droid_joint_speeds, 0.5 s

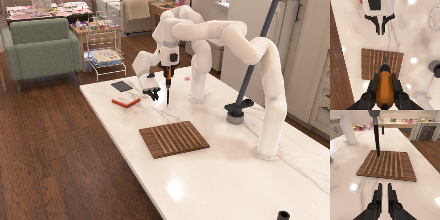R joints -17 9 -4 141 60 80 -151, 409 -253 892, 0 91 -41, 100 0 0, 11. L joints 42 17 16 81 -5 82 -33, 388 -130 1083, 1 -2 -100, -100 0 -1, 27. Camera 1141 1252 1740, -41 -77 -49, -89 46 2

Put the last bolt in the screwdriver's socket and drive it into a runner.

[0.00, 0.00, 0.00, -0.01, -0.01, 0.01, 0.00, 0.87, -0.02, -0.42, 0.04, 0.81, 0.11, -0.41, 0.04, 0.99]
